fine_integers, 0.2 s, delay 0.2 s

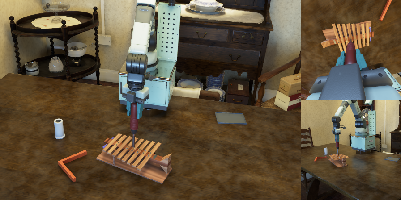R 444 41 243, 0 -2 -100, -25 -97 2, 32. Camera 1684 339 1072, -84 -16 -51, -21 98 4
44412,4107,24310,30970,-3922,83,3220

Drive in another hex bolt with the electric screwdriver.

44307,3719,24254,31182,-3920,61,0
